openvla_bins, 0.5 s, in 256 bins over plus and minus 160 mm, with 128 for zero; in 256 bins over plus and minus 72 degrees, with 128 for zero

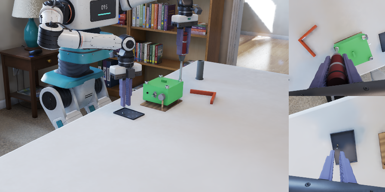R -80 29 1562, -3 94 34, 82 -17 54, 14. L 175 -204 1689, -3 94 34, -74 20 -64, 34. Camera 615, 3 -94 -34

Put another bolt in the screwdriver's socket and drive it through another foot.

128 128 128 128 128 128 28 128 128 128 128 128 128 0
